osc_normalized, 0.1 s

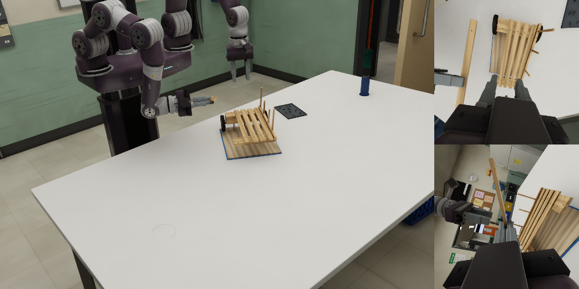R 394 91 222, 52 85 0, 38 -23 -90, 5. L 416 225 280, 1 0 -100, 53 85 0, 40. Base. Camera 1565 -733 794, -72 51 -47, 61 79 -8

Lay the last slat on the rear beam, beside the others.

[0.006, 0.016, -0.031, 0.096, 0.162, 0.002, 0.90, 0.000, 0.000, 0.000, 0.000, 0.000, 0.000, 0.15, 0.000, 0.000, 0.000]
